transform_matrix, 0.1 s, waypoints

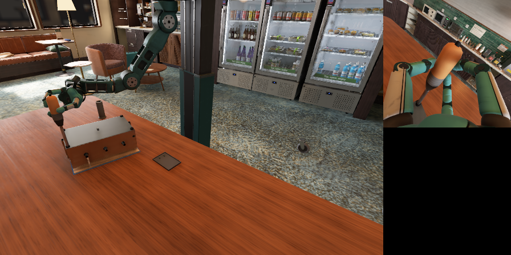R 657 167 289, 68 73 -4, 73 -68 0, 31, tips 0 -33 151, 16 9 148, -17 10 148. Base. Camera 618 1034 616, -49 -71 -50, -83 56 1
matrix: 0.031 0.733 0.679 0.657 0.031 -0.680 0.732 0.167 0.999 -0.001 -0.044 0.289; gripper: 0.031; thumb: 0.000 -0.033 0.151; index: 0.016 0.009 0.148; middle: -0.017 0.010 0.148
base: 0.000 0.000 0.000

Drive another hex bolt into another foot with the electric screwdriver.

matrix: 0.039 0.733 0.679 0.656 0.038 -0.680 0.732 0.168 0.999 -0.002 -0.054 0.282; gripper: 0.016; thumb: 0.000 0.003 0.132; index: 0.008 -0.012 0.140; middle: -0.007 -0.012 0.139
